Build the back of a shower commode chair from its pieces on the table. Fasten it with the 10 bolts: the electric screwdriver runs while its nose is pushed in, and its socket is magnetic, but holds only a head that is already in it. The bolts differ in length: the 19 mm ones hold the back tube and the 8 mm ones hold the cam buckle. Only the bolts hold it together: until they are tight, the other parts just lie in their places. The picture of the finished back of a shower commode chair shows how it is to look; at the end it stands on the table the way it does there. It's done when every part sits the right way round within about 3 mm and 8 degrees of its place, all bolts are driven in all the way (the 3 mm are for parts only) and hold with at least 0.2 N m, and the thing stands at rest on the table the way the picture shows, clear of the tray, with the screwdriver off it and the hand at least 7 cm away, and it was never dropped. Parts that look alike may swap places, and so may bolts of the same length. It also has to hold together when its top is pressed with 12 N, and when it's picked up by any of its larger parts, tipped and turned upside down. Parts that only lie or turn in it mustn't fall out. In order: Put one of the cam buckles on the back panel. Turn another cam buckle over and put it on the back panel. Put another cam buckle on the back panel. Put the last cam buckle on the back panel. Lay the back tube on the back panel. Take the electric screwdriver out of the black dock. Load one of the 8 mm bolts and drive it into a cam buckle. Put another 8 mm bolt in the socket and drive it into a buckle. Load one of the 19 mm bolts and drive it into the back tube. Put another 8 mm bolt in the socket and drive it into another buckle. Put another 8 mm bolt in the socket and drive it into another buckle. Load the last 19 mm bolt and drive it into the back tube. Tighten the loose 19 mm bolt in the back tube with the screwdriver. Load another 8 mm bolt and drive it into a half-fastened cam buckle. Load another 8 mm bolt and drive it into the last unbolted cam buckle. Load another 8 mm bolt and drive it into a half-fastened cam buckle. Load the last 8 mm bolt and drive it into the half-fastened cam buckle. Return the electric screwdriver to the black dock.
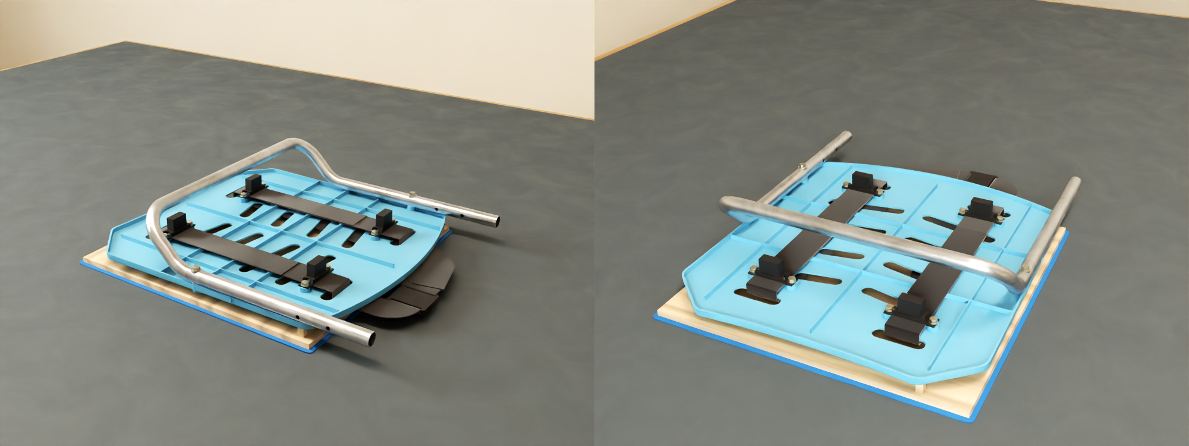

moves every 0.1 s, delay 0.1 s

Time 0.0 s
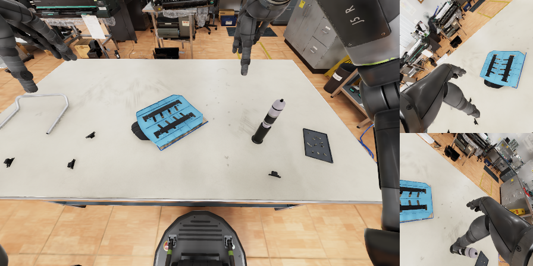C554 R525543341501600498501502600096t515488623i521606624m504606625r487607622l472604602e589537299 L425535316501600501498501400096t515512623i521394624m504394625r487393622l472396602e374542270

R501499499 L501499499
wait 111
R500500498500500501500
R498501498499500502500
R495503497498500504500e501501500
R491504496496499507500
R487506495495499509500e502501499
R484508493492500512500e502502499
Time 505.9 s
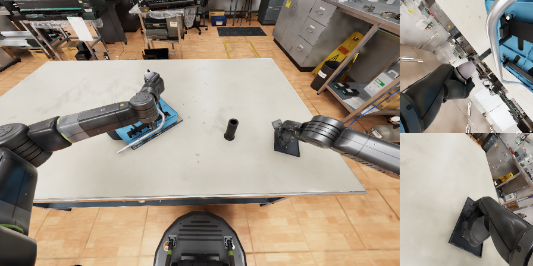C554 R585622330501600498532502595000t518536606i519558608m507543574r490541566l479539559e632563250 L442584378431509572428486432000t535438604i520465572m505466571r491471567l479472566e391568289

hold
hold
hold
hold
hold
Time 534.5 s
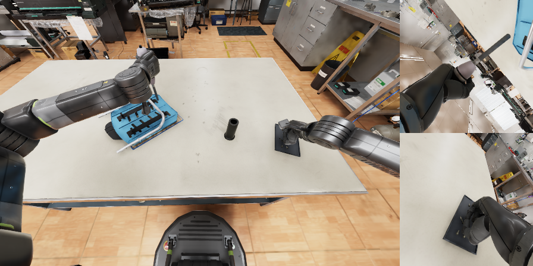C554 R587621328500600497532503595000t518541604i520553605m506543571r491540563l479540557e633561246 L442564377431509572428486432000t536438604i520465571m506466571r491471567l479472566e391558289

R489505504t503517489i502484490m500500497r500500497l500500498
R495505500t503518488m500500497l500500498
R500505499t503519487i503483488m500500497r499500497l500501498 Lm499489484r498486487
R500504499m500500497r499501498l500501498
Rt504519486i504482487m500501498r500501498l500501498
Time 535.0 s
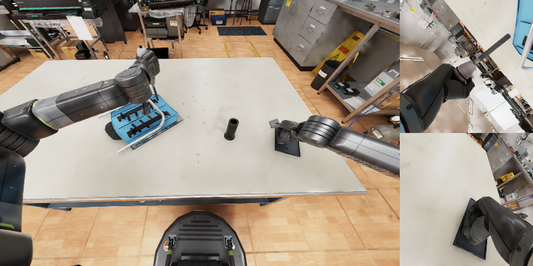C554 R583623330500600497532503595000t517542605i520552606m506543566r490540559l479540554e632563251 L442564377431509572428486432000t536438604i520465571m505466571r491471567l479472566e391558289

R500500499m500501498r500501499l500501498
R504499497r500501499
R508499496m500501499r500501499
R510499495t504520486r500501499 Lm500489484
R509497496t504519486i504483487 Ll500487481
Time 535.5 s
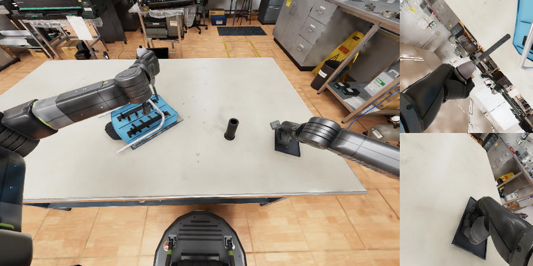C554 R585624330500600497532503595000t517542605i519552607m506545563r490542556l478542551e632563249 L442564377431509572428486432000t536438604i520465572m505466571r491471567l479472566e391558289

R504493498t502512492i502489493m500499503r500499502l500499501
R500490499t501500498i500500498m500499504r500499506l501499503
R498491500t500494501i499506501m500499510r500499506l501498507
Rt500494501l501498507
Rt500495501m500500506r500500502
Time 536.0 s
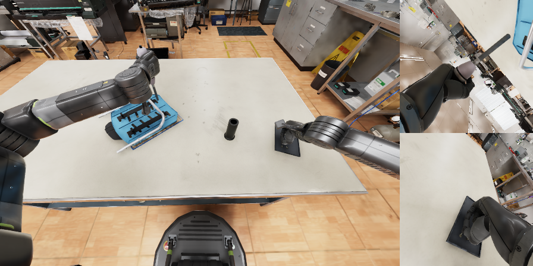C554 R587622329500600498532502595000t517541605i519554606m506544568r490541561l479540555e633561248 L442564377431509572428486432000t536438604i520465572m505466571r491471567l479472566e391558290

Rr500500502l500500502 Ll499488481
Rr500500502 Lm501489484
Rm500500501r500500502
Rr500500502
hold
Ll498488481
hold
Lm500489484
hold
hold
hold
hold
Li502490484l499487481
hold
hold
hold
Lm499489484
Lr499486487
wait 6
Lm500489485
hold
hold
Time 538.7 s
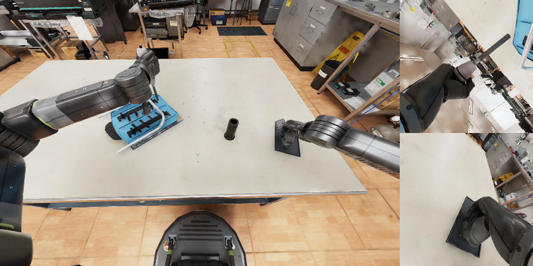C554 R587622329500600497532502595000t517536606i519558608m506543574r490541566l479539559e633561248 L442564377431509572428486432000t536438604i519465572m506466571r491471567l479472566e391558290

hold
Lr498486487
hold
hold
Lm501489484
hold
hold
Li501490483
hold
Lr498486486
hold
Li502490483m500490484
hold
hold
hold
hold
hold
Lm499490484
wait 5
Lm500490484
hold
R500498499
R504493497501505500500
R510487495502512500500
R519490490502520500500
R525497487503525500500
R520502489502520500500 Lm501490484r499486487
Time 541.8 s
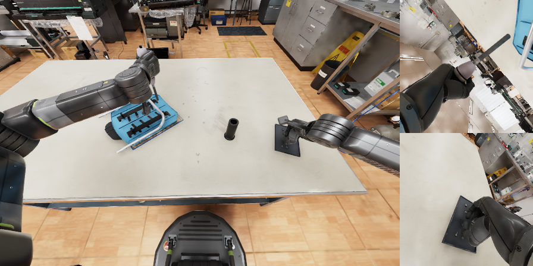C554 R590619328499600499544501590000t517536606i519558608m506543574r490541566l479539559e633560246 L442564377431509572428486432000t536438604i520465572m505466571r491471567l479472566e391558290

R510501494 Ll499487481
hold
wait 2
Lr498486487
Lm500490484
hold
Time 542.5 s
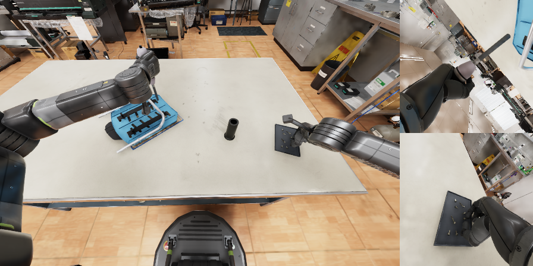C554 R595620325499600501559499581000t517536606i519558608m506543574r490541566l479539559e634560245 L442564377431509572428486432000t536438604i520465572m506466571r491471567l479472566e391558290

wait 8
Lm499490483
hold
hold
hold
hold
hold
hold
Lm500490484
hold
hold
Ll499488482
hold
hold
hold
hold
Lr498486486
Lm501490484
hold
hold
hold
hold
Ll498488481
hold
Lm500489484
hold
hold
R497499501500502500500i500499500 Ll499488481
R491500505499505500500t500503499i500497499m500500499r500500499l500500499
R486502508499509500500t501506497i501494497m500500497r500500497l500500498
R483503510498510500500t501510495i502491495l500500497
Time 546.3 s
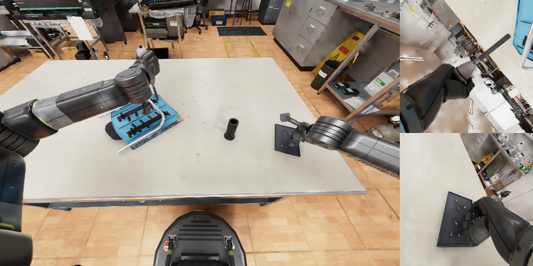C554 R594620327499600501562500578000t517537606i519556607m506543574r490541565l479539559e633561247 L442564378431509572428486432000t536438604i520465572m506466571r491471567l479472566e391558290

R483503510498511500500t501512494i502490494m500500497r500500497e486511531
R482502510498511500500t502516490i503486491m500500497r500500497l501501498
R485502508499509500500t503517489i503485490m500500497l501501498 Lm499489484
R491504504499505500500t503518488i503484489m500500497r500500497l501501498
R497505501i503483489m500500497l500500498
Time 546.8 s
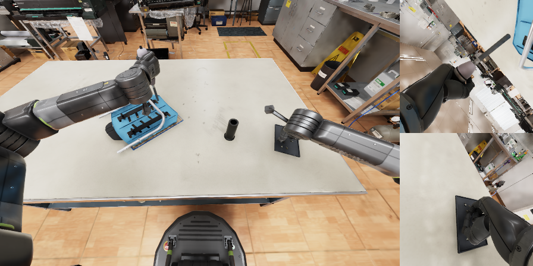C554 R586622331499600498574502567000t517542605i519552606m506543569r490541561l479540555e627567260 L442564378431509572428486432000t536438604i520465572m505466571r491471567l479472566e391559290

R500505500i504483488m500500497r499500497l500500498
R500504499t504519487m500500497l500500498 Ll500487481
Ri504482487m500500497r500501498l500501498 Lr499486487
R500500498m500501498 Lm500489484
R502499496t504520486r500501499l500501499
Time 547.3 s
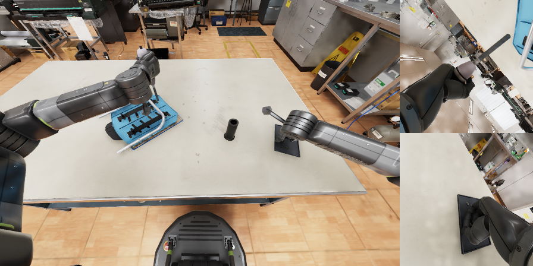C554 R586625332499600498575503567000t517542606i519551607m507544563r490541557l479541552e626569261 L442564378431509572428486432000t536438604i520465572m505466571r491471567l479471566e391559290

R505498493m500501499r499501499 Ll499488481
R506498492i504482486r499501499 Lr498486487
R506498492r500501499
R506499492
R506499492 Ll499488481
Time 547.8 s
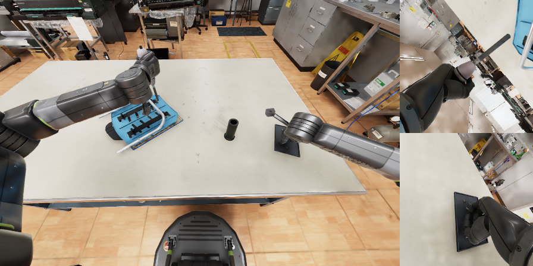C554 R589624329499600498575502567000t517542606i519551607m507545562r490542556l478542551e628567258 L442564378431509572428486432000t536438604i520465572m505466571r491471567l479472566e391559290

R506499492
R504497493t504519486i504483487m500500501
R502493496t502512492i502490493m500499504r500500503l500499501
R499490500t501500498i500501499m500498506r500499504l501498506 Lm501489484
Rt500494501i499507501m500499506r500498508l501498505
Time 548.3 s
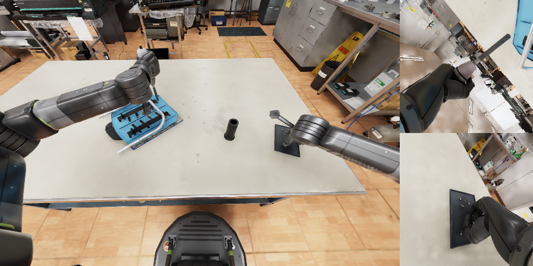C554 R590623326499600498575503567000t517542606i519551607m507544565r490542557l478541552e630566255 L442564378431509572428486432000t536438604i520465572m505466571r491471567l479472566e391559290

Rt500494501m500500504r500499504l500499503 Ll498488481
Rm500500503l500500502
Rr500500502l500500502
Rm500500502r500499503 Lm500489484l499488481
Rm500500502r500500502l500500502
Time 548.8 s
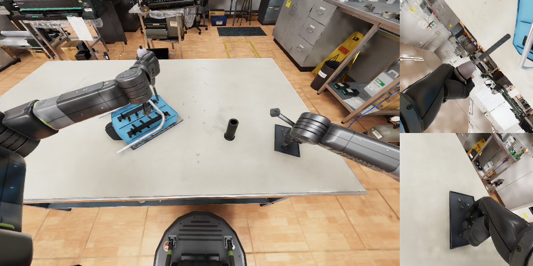C554 R590622327499600498575503567000t517536607i518558608m507543571r490541564l479539558e630566256 L442564378431509572428486432000t536438604i520465572m506466571r491471567l479472566e391559290

Rm500500502r500500502
Rm500500502
hold
hold
hold
hold
hold
Lm499489484
Lr498486486
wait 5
Ll500487481
Lm500489485
hold
hold
hold
Ll499488480
Lm501489484
hold
hold
Ll498488481
hold
hold
Lr499486487
Lm500489484
hold
Ll499488481
hold
Lr498486487
Lm499490484
hold
hold
hold
hold
Ll500487481
hold
Lm500490484
Ll499488481
hold
hold
R499497499
R499493499
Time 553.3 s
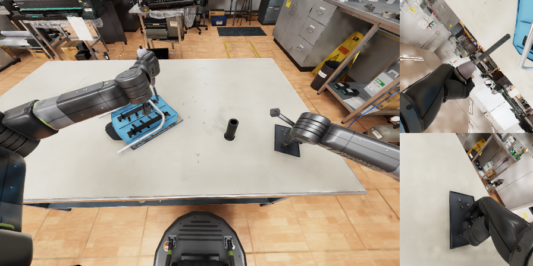C554 R590622327499600498575503567000t517536607i518558608m507543574r490540566l478539559e630566256 L442564378431509572428486432000t536438604i520465572m505466571r491471567l479472566e391559290

R502487501501498499500
R513483508501493499500
R524483515502487500500 Lm501490484
R534491521502483500500 Ll498488481
R534500521503482500500
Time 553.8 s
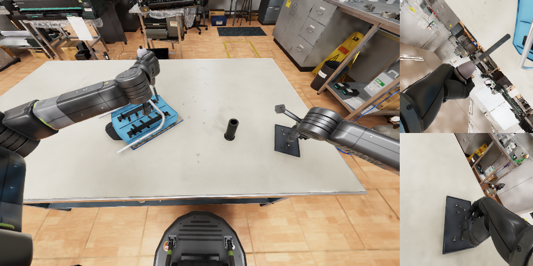C554 R596617331499600499567501574000t517536607i518558608m507543574r490540566l478539559e632562250 L442564378431509572428486432000t536438604i520465572m506466571r491471567l479472566e391559290

R524508515502487500500
R512510507501493500500
R503507501 Lm500490484
R500502499
Ll499488481
